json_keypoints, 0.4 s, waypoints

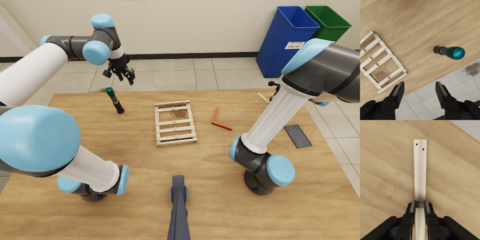R 552 -660 33, -1 1 -100, 49 -87 -1, 17. L 528 261 283, 0 -1 -100, 51 86 -1, 62. Camera -91 -2 850, 53 -2 -85, -3 -100 0
{"right": {"points": [552.8, -660.8, 153.4, 543.2, -643.9, 33.6, 561.1, -676.1, 33.3]}, "left": {"points": [529.0, 262.6, 402.5, 549.2, 296.8, 282.1, 507.7, 226.1, 283.0]}}

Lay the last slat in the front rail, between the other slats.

{"right": {"points": [552.9, -660.7, 152.4, 547.3, -651.2, 32.5, 557.0, -668.7, 32.4]}, "left": {"points": [527.9, 355.0, 398.9, 534.6, 395.3, 278.9, 520.9, 314.4, 279.0]}}
